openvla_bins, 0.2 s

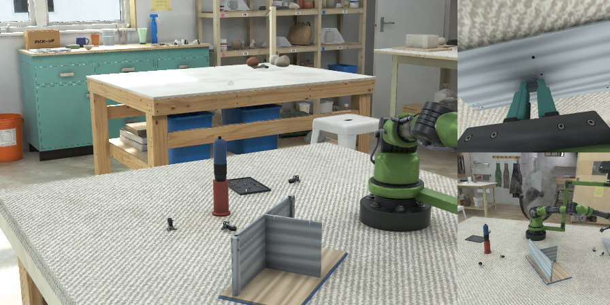R 649 267 1044, 15 99 -5, 90 -12 43, 17. Camera 540, -2 -97 -23

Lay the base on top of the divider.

129 124 127 128 128 128 0
